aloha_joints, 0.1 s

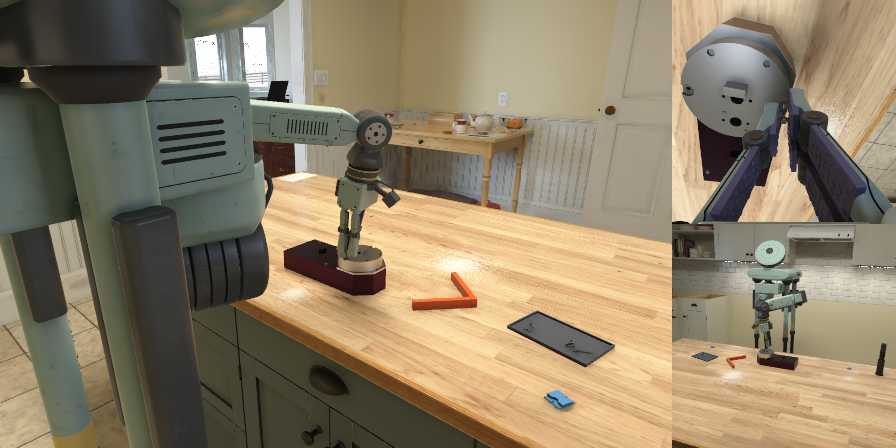R joints -72 107 92 105 80 91 45, 676 195 870, -5 16 -99, -98 -21 1, 6. Torso joints 620. Base. Camera -3 -406 1222, 69 65 -32, 68 -73 -1
[-1.256, 1.875, 1.614, 1.837, 1.397, 1.583, 0.791, 0.05, 0.620, 0.000, 0.000, 0.000]

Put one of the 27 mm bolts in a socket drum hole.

[-1.255, 1.872, 1.619, 1.838, 1.402, 1.580, 0.789, 0.00, 0.620, 0.000, 0.000, 0.000]
